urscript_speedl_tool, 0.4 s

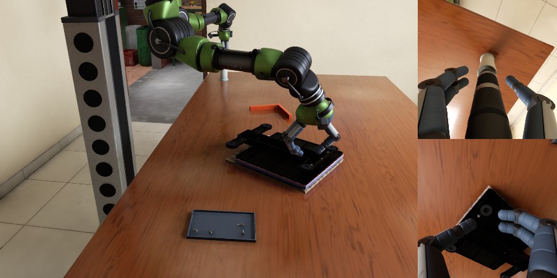R 249 421 797, -5 100 -1, -100 -5 -7, 34, tips 0 -26 129, 12 25 131, -12 25 131. L 74 388 1842, 0 100 0, -7 0 100, 66, tips 0 42 146, 12 -41 147, -12 -41 147. Base. Camera 511, -1 42 91, 100 2 0

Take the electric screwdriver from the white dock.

speedl(in_tool([0.000, 0.000, 0.000, 0.00, 0.00, 0.00]), a=5) # right
rq_move(187) # right
set_thumb([0.000, 0.000, 0.000]) # right
set_index([0.000, 0.000, 0.000]) # right
set_middle([0.000, 0.000, 0.000]) # right
speedl(in_tool([0.000, 0.000, 0.000, 0.00, 0.00, 0.00]), a=5) # left
rq_move(164) # left
set_thumb([0.000, -0.032, 0.001]) # left
set_index([0.000, 0.032, 0.000]) # left
set_middle([0.000, 0.030, 0.000]) # left
set_base([0.000, 0.000, 0.000])
